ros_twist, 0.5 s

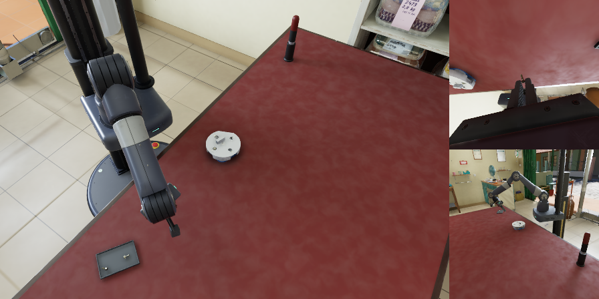R 510 -40 80, -54 16 -82, 16 -94 -29, 8. Base. Camera 1037 -154 966, -52 34 -78, 54 84 0

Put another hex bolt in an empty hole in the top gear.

twist: {linear: {x: -0.052, y: 0.221, z: 0.016}, angular: {x: -0.05, y: 0.65, z: -0.49}}
gripper: {position: 0.000}
cmd_vel: {linear: {x: 0.000, y: 0.000}, angular: {z: 0.000}}
